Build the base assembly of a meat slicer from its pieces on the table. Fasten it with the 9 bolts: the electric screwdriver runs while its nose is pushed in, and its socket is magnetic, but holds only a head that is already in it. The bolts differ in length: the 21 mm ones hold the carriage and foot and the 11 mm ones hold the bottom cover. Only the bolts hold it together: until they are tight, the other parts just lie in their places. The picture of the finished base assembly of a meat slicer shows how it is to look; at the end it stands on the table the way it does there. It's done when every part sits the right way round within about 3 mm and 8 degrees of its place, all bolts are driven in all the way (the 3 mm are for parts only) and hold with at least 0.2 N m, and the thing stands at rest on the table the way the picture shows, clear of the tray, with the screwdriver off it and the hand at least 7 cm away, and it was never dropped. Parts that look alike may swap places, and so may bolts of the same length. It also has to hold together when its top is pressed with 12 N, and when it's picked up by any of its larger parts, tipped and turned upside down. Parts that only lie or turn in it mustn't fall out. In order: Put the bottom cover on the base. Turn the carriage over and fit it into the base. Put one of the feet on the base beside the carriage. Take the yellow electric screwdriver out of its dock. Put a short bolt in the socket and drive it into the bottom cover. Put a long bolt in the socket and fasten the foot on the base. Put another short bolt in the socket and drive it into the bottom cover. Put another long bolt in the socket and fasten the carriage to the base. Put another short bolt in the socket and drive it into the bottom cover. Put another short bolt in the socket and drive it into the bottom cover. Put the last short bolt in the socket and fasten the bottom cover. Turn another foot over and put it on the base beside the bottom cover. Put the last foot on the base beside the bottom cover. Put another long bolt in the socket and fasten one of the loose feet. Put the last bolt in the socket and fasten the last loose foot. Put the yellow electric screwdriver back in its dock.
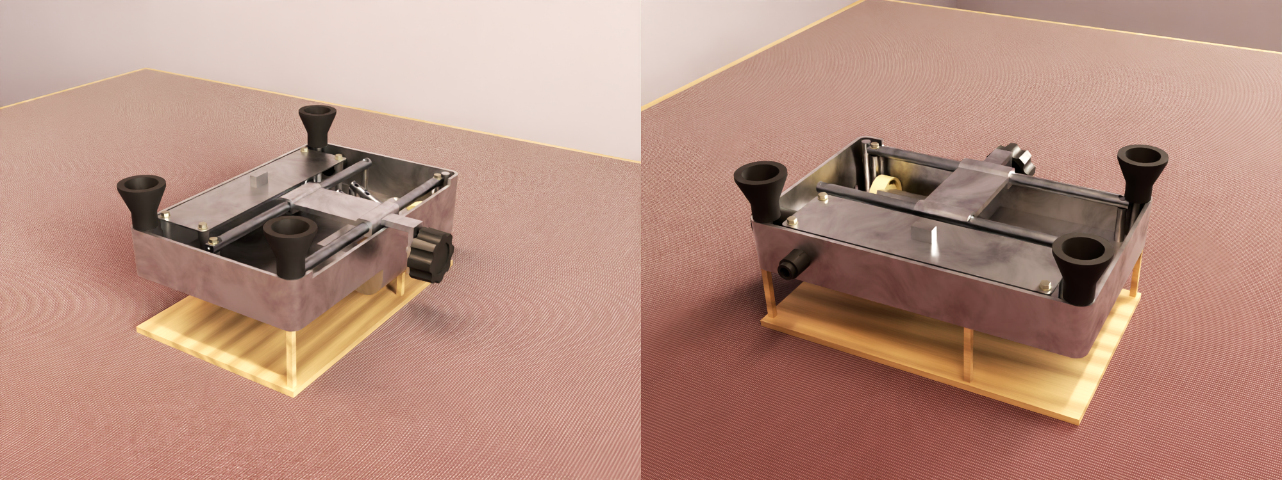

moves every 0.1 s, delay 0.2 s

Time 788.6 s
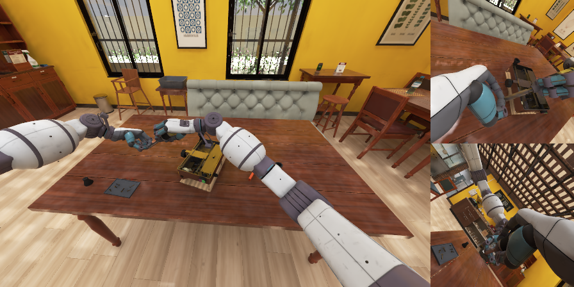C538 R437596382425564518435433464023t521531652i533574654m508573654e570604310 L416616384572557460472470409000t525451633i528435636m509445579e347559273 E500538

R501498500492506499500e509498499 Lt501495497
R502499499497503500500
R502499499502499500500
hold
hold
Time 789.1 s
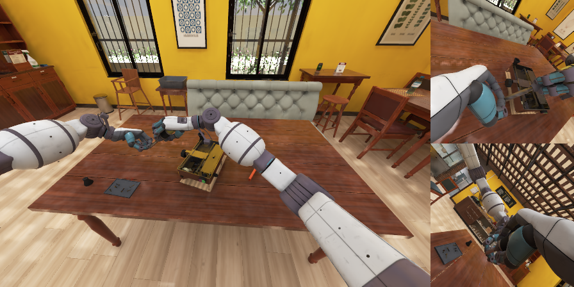C538 R437595383427567516432433470023t521531652i533574654m508573654e571603310 L416616384572557460472470409000t525451633i528435636m509445579e347559273 E500538

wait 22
Rm500494497
hold
hold
hold
hold
hold
hold
hold
hold
hold
hold
hold
hold
hold
hold
hold
hold
R500499500 L500501500i500503498
Lt500498499i500501499
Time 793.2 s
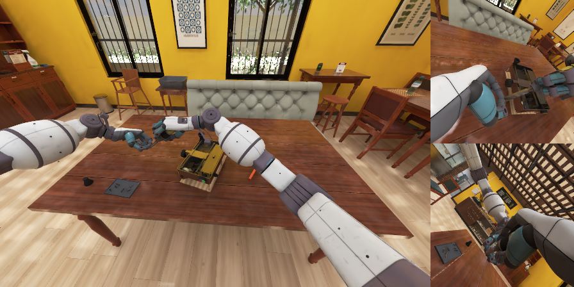C538 R437595383427566517433433468022t521531652i533574654m508573654e571603310 L416616384572557460472470409000t525451633i528435636m509445579e347559273 E500538

R500499500 Lt500501500i501500500
R500499500 Li500499500
Rt503521495
Lt500502500i499498500
R500499499 Lt500503500i500498500
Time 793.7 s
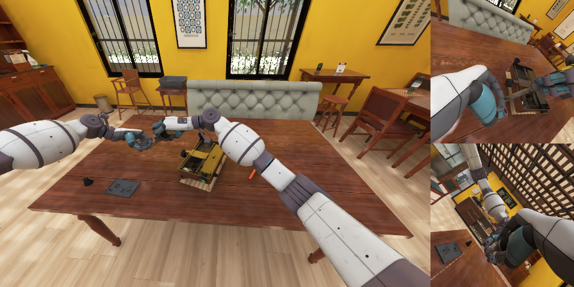C538 R437595383427566516432433468022t521531652i533574654m508573654e571603310 L416616384572557460472470409000t525452633i528434636m509445579e347559273 E500538

Lt500506500i500493500m500501503
R502498499t503521494 L499499500t499508500i499490500m500501507
R506495500 L494501501500501501500t499506500m500502509
R510492501500500499500 L489503501501502501500t499499500i499499500m500501509
R515489504500503497500e516488504 L484506501502504503500t500498500i500501500m500500506
R519488509499505494500 L480509500503506505500t500498500m500499504
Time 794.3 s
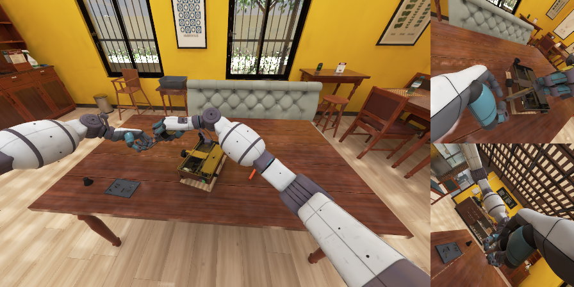C538 R438595383427566517432434468022t521531652i533574654m509573654e572602310 L414616385571557459472470409005t524460633i527424636m509447587e348559273 E500538

R523489515498508491500m500495498 L479511499504509507500
R523492519498510489500 L480514497505511508500
R524493523498512488500 L480515495506512509500
R524493523497512488500e521465510 L479515495507512509500m500500501
R524493522496512488500 L478515494507512509500
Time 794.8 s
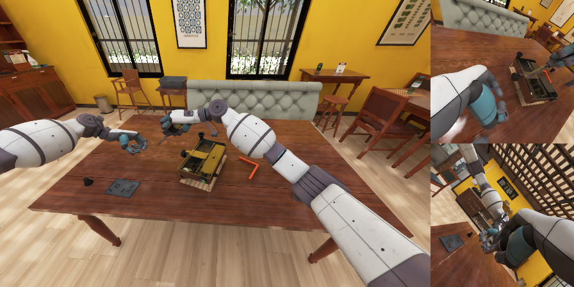C538 R448591389437575522422441477023t521531652i533574654m509573654e581594313 L405622384560566455463473411002t524458633i527425636m509446592e349560275 E500538

R525493522496512488500 L479515494507511508500
R525493522496512488500 L480515493508511508500e499498499
R526493522496512488500 L479515493508512508500
R527493521495512488500 L479514493508512507500
R528495521494512488500 L479516492508512507500
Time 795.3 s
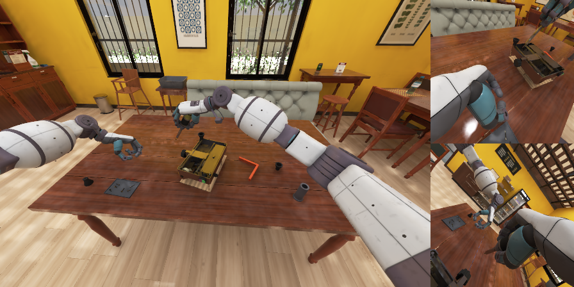C538 R463589402462588528408461501023t521531652i533574654m509573654e590574318 L392632381538581455448478418002t524458633i527425636m509446593e350560276 E500538

R528494521494512489500e504470507 L478516491509511506500
R529493521493513489500 L478516491509511506500e494500492
R529497520493513489500 L479516490509512506500
R529500521493512490500i498488495 L480513491510512505500
R530511520492512490500 L479517489509511505500
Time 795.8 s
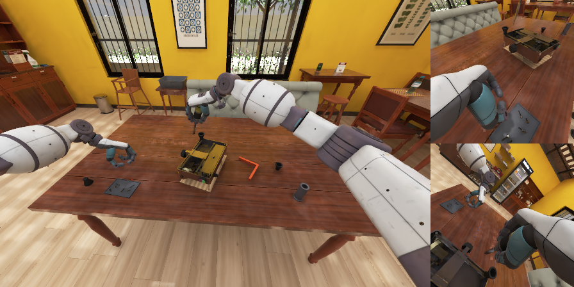C538 R478587413487597522405481526023t521531652i533574654m509573654e591559321 L380640377519590462434483427002t524458633i527425636m509446593e347561272 E500538

R530517521492512490500 L479516490510511504500
R527521518493511492500 L480516489510511504500
R523523515494509493500e493496503 L480517489509511504500
R516521509496506495500m500494497 L485518491507509503500
R508517505498503497500 L489518494505506501500
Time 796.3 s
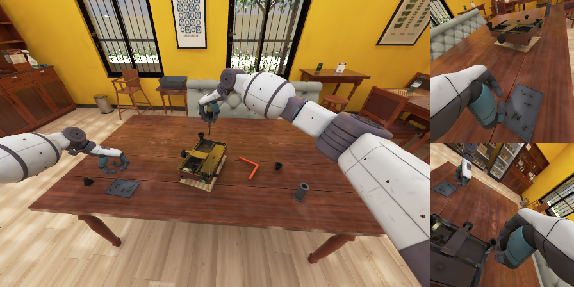C538 R493594422504599511410499544023t521531652i533575654m509573654e588555323 L370648373506597475422489438002t524458633i527425636m509446593e344563266 E500538

R503512502 L493515496503504501500e500502498
R500507500 L497511498
R500502499t502520495 L500506500501500500500
R500501499
hold
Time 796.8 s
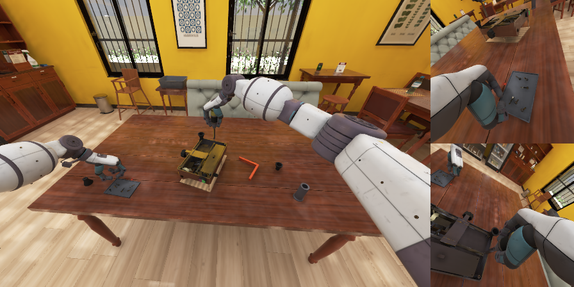C538 R498603425509599506413505549023t521531652i533575654m509573654e586556323 L364656370501598482416491446002t524458633i527425636m509446593e343565264 E500538

hold
hold
Ri499487496
hold
hold
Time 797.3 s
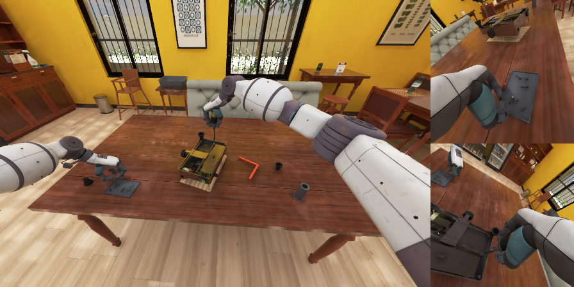C538 R498603425509599506413505549023t521531652i533575653m509573654e586556323 L364657370501599483417492446002t524458633i527425636m509446593e343565264 E500538

Rt502521494
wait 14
Rt503521494
hold
hold
hold
hold
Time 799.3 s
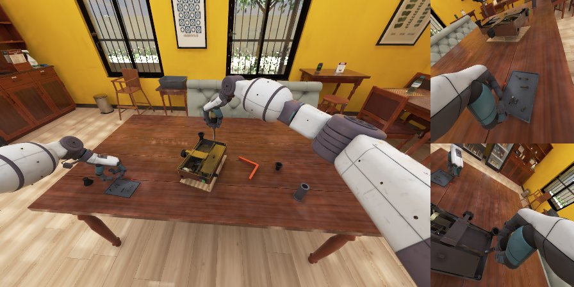C538 R498603425509599506413505549022t522531652i534574654m509573654e586556323 L364657370501599483417492446002t524458633i527425636m509446593e343565264 E500538

hold
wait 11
Ri497487495
hold
hold
hold
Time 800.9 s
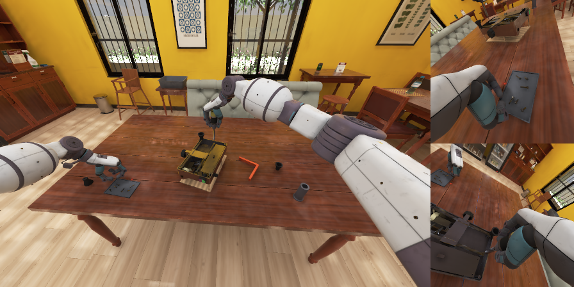C538 R498603425509599506413505549022t521531652i533574654m509573654e586556323 L364657370501599483417492446002t524458633i527425636m509446593e343565264 E500538

hold
hold
hold
hold
hold
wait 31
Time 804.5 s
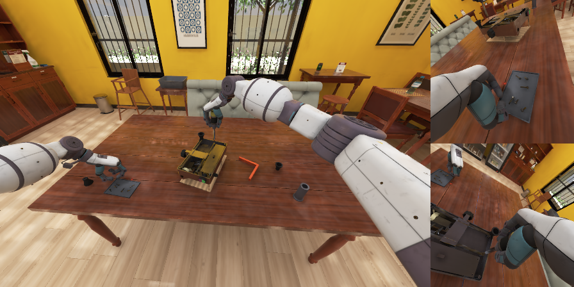C538 R498603425509599506413505549022t521531652i533574654m509573654e586556323 L364657370501599483417492446002t524458633i527425636m509446593e343565264 E500538

R497500501498501498500
R494502503497501495500
R491503504496500492500
R491504504495500491500
R492504503496500493500
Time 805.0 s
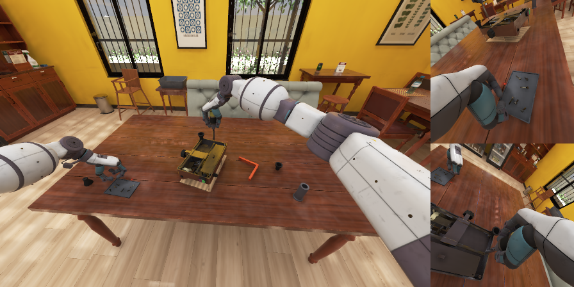C538 R496604426515599502414512550022t521531652i533574654m509573654e580555325 L364657370501599483417492446002t524458633i527425636m509446593e343565264 E500538

R495503502498500496500
R498502501
R499501500500500499500
R499501500
R498500501
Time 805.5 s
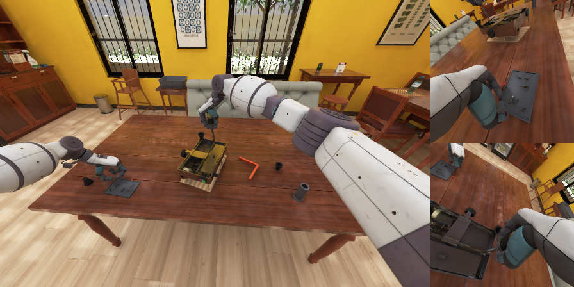C538 R494606427522598498415520549022t522531652i533574654m509573654e571553327 L364657370501599483417492446002t524458633i527425636m509446593e343565264 E500538

hold
R499499500501500501500
R500499499501500502500
R502498498501500502500
R502498498501500502500
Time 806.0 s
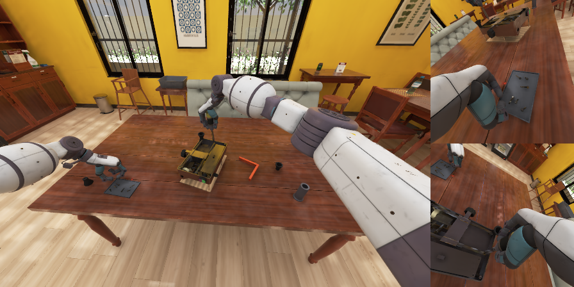C538 R493607427521598499415519549022t521531652i533574654m509573654e572553327 L364657370501598483417492446002t524458633i527425636m509446593e343565263 E500538

R502498498501500502500
R502498498501500502500
R502499498501500502500
R502499498501500503500
R503499499
